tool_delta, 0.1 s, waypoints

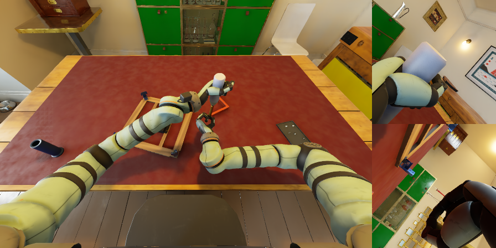R 104 429 326, 54 9 84, -83 -6 55, 0, tips 15 35 90, 16 44 92, 5 37 55. L 148 260 287, 97 -5 -25, -25 14 -96, 0, tips 30 -55 86, 17 -30 60, 5 -29 59. Base. Head 0 46. Camera 539, 0 84 55, 100 0 0

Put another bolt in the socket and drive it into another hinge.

R500500500501501501500t499504497i500498500m500500500 L501500500500500501500t499495497i502492486m500489488 B500499500 E499500
